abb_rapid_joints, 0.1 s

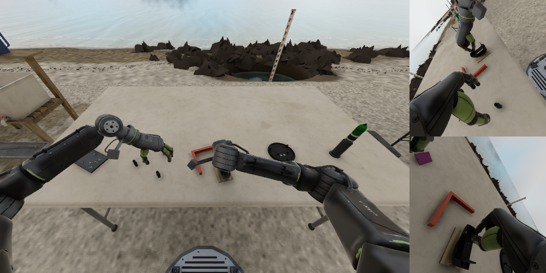R joints 56 26 -74 115 16 -98 61, 471 -70 78, 13 -23 -96, 98 15 10, 0, tips 16 40 124, 17 52 125, 6 45 63, -10 43 56, -22 42 51. L joints 53 54 -55 102 93 -68 -39, 452 191 97, 0 0 -100, -24 97 0, 72, tips 15 -3 125, 24 -90 126, 6 -90 125, -10 -40 66, -21 -39 59. Torso joints 372. Base. Head 0 45. Camera 104 1 583, 71 0 -71, 0 -100 0
T_ROB_R: MoveAbsJ [55.6,25.9,-74.1,115.5,16.2,-97.8,60.8], vmax, fine, tool0;
T_ROB_R: g_MoveTo 0.0;
T_ROB_R: Set_thumb [15.6,40.1,123.8];
T_ROB_R: Set_index [17.1,52.2,125.1];
T_ROB_R: Set_middle [6.1,45.0,62.7];
T_ROB_R: Set_ring [-10.4,43.1,55.8];
T_ROB_R: Set_little [-22.1,42.2,50.9];
T_ROB_L: MoveAbsJ [53.1,54.3,-54.8,102.2,93.0,-68.1,-39.1], vmax, fine, tool0;
T_ROB_L: g_MoveTo 71.8;
T_ROB_L: Set_thumb [15.0,-3.3,124.6];
T_ROB_L: Set_index [24.0,-90.1,125.5];
T_ROB_L: Set_middle [6.5,-90.2,125.5];
T_ROB_L: Set_ring [-9.7,-40.4,66.1];
T_ROB_L: Set_little [-21.4,-39.3,59.2];
Set_torso [371.9];
Set_base [0.0,0.0,0.0];
Set_head [0.0,45.0];

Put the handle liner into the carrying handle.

T_ROB_R: MoveAbsJ [55.5,25.9,-74.2,115.2,16.0,-97.4,60.7], vmax, fine, tool0;
T_ROB_R: Set_thumb [17.1,50.1,119.8];
T_ROB_R: Set_index [18.4,42.4,121.1];
T_ROB_R: Set_middle [6.1,44.7,63.2];
T_ROB_R: Set_ring [-10.6,43.4,55.5];
T_ROB_R: Set_little [-21.7,42.2,51.1];
T_ROB_L: g_MoveTo 71.7;
T_ROB_L: Set_thumb [15.0,-3.6,124.6];
T_ROB_L: Set_index [23.9,-90.8,125.5];
T_ROB_L: Set_middle [6.4,-90.4,125.5];
T_ROB_L: Set_ring [-9.7,-40.6,65.6];
T_ROB_L: Set_little [-21.3,-39.5,59.3];
Set_base [0.1,-0.2,0.0];
